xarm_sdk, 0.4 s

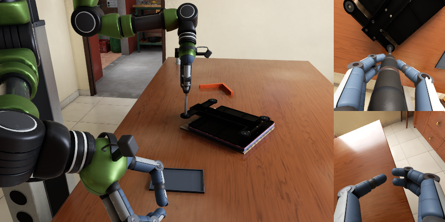R 441 -418 191, 75 -3 -66, -17 -97 -15, 10, tips 0 -14 130, 12 13 131, -12 13 131. L 395 211 170, -2 1 -100, 17 -99 -2, 18, tips 0 20 145, 12 -16 146, -12 -14 145. Base. Camera 512 -728 511, -18 89 -42, 98 19 -2
right.set_servo_cartesian([441.1, -418.4, 191.3, -167.0, -47.1, -19.6])
right.set_gripper_position(66)
right.move_thumb(0.0, -13.9, 129.6)
right.move_index(11.5, 13.1, 130.7)
right.move_middle(-11.5, 12.9, 130.7)
left.set_servo_cartesian([394.5, 210.7, 169.9, -179.1, 1.3, 9.7])
left.set_gripper_position(124)
left.move_thumb(0.0, 20.4, 144.6)
left.move_index(11.5, -16.4, 145.9)
left.move_middle(-11.5, -13.8, 145.4)
base.move(0.0, 0.0, 0.0)

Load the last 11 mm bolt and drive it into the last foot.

right.set_servo_cartesian([441.1, -418.4, 191.2, -167.0, -47.1, -19.6])
right.set_gripper_position(64)
right.move_thumb(0.0, -14.0, 129.6)
right.move_index(11.5, 12.7, 130.6)
right.move_middle(-11.5, 12.8, 130.9)
left.set_servo_cartesian([397.1, 210.5, 169.6, -179.1, 1.2, 9.7])
left.set_gripper_position(26)
left.move_thumb(0.0, -10.5, 128.6)
left.move_index(11.5, 11.5, 131.9)
left.move_middle(-11.5, 7.0, 135.4)
base.move(0.0, 0.1, 0.0)
